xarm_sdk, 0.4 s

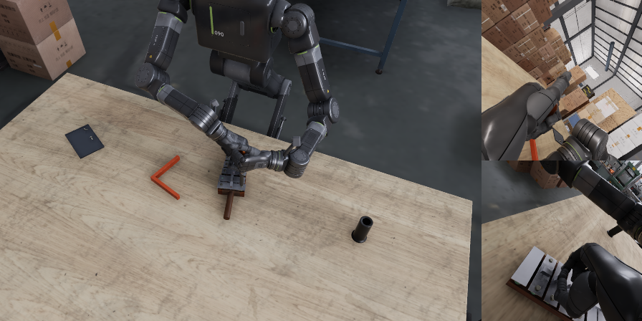R 374 161 46, 0 1 -100, -28 96 1, 0, tips 17 39 105, 20 50 106, 6 44 65, -10 43 57, -22 41 52. L 465 173 226, -25 -95 18, -97 23 -10, 0, tips 69 -93 79, 22 -33 69, 5 -29 61, -12 -28 58, -29 -50 72. Base. Camera 1167 517 1083, -58 -25 -77, -40 91 1
right.set_servo_cartesian([374.2, 161.1, 46.2, 179.7, 0.1, -163.5])
right.set_gripper_position(0)
right.move_thumb(17.2, 39.1, 105.1)
right.move_index(19.7, 49.6, 106.1)
right.move_middle(6.3, 44.4, 64.7)
right.move_ring(-10.5, 42.5, 57.2)
right.move_little(-21.7, 41.2, 52.4)
left.set_servo_cartesian([465.4, 173.4, 225.9, -30.3, -78.1, 106.3])
left.set_gripper_position(0)
left.move_thumb(69.0, -93.5, 79.1)
left.move_index(21.7, -32.7, 69.3)
left.move_middle(4.9, -29.3, 60.6)
left.move_ring(-11.6, -27.8, 58.3)
left.move_little(-29.4, -49.8, 72.5)
base.move(0.0, 0.0, 0.0)

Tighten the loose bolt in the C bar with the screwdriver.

right.set_servo_cartesian([374.8, 159.9, 43.0, 179.9, 0.0, -163.5])
right.move_thumb(18.2, 42.1, 103.8)
right.move_index(20.5, 47.3, 104.9)
right.move_middle(6.3, 44.5, 64.8)
right.move_ring(-10.2, 42.3, 57.3)
right.move_little(-21.1, 40.4, 53.2)
left.set_servo_cartesian([464.7, 174.0, 222.5, -31.0, -78.4, 106.9])
left.move_thumb(64.4, -95.9, 79.6)
left.move_index(22.2, -35.0, 64.0)
left.move_middle(5.1, -32.7, 58.2)
left.move_ring(-11.7, -30.5, 54.5)
left.move_little(-29.4, -49.8, 71.7)
base.move(-0.1, 0.2, 0.0)
